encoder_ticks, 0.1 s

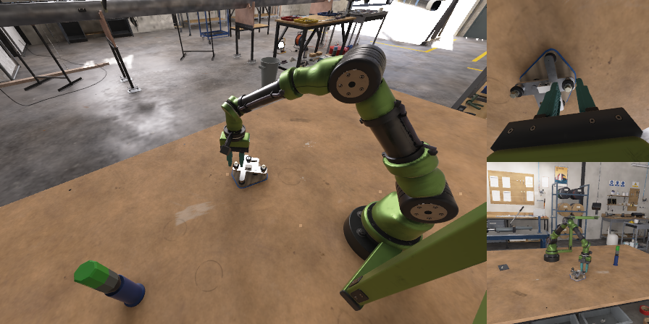R joints -30 40 -11 85 -10 66 41, 454 185 68, 0 0 -100, 67 74 0, 32. Camera 46 452 550, 57 -42 -70, -59 -80 0
1709,2502,1922,3014,1938,2796,2513,32

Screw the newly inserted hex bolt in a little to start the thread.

1760,2497,1997,3015,1882,2790,2242,25
